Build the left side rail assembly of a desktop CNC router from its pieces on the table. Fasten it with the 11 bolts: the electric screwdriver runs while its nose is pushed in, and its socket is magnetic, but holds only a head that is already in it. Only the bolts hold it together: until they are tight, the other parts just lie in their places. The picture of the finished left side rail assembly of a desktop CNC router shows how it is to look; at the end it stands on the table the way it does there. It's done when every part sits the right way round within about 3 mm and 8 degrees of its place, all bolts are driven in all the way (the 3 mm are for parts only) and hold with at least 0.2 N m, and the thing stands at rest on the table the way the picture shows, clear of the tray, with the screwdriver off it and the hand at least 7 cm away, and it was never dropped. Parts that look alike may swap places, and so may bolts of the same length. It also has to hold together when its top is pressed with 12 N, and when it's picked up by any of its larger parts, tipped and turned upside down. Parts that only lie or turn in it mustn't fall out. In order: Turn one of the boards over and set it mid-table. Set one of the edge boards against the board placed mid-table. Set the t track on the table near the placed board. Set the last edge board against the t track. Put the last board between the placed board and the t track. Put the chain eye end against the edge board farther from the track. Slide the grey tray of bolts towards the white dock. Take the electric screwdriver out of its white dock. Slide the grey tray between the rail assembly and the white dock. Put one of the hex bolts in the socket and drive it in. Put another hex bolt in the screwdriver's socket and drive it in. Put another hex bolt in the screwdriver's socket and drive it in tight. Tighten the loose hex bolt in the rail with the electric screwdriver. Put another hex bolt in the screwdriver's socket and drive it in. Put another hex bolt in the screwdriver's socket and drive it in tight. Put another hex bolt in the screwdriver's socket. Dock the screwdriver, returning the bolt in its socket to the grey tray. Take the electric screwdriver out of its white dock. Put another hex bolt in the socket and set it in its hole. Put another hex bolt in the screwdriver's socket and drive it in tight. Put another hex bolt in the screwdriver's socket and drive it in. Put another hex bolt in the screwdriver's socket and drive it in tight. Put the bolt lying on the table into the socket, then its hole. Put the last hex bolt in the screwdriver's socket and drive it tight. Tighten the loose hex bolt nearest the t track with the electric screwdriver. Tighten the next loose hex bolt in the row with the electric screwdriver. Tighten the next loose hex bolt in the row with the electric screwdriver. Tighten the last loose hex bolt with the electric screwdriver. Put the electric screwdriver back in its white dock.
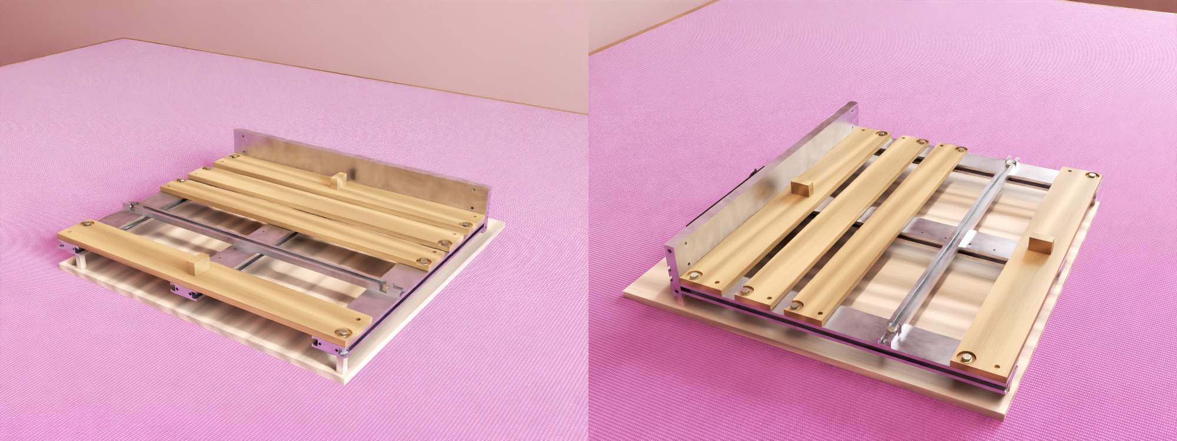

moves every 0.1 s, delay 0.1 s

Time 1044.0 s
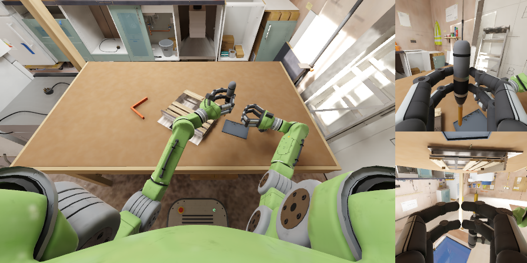C558 R556630363414507550451505413007t518487631i518511630m482511630r482489630e566621270 L529608360577499564564501423023t518520645i518481645m482481645r482520646e452627252 E500558

R496488510494492473500i500508500 L462525495
R496502509494491473500 L468524495500501500500
R497516506493490474500t500500499 L476522496
R497525504493490474500 L486517498
R497528503493489474500 L494511499
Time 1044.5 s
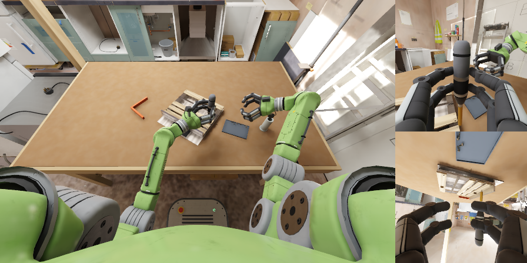C558 R555630367422553533470514406034t518474632i518525631m482525631r482475631e568611281 L511621358578499563563501422022t518520645i518481645m482481645r482520646e449632244 E500558

R497528502493489475500 L498506499
R498528502492489475500
R498529502491488475500
R497529502491488476500 L500499499
R497528501492489479500
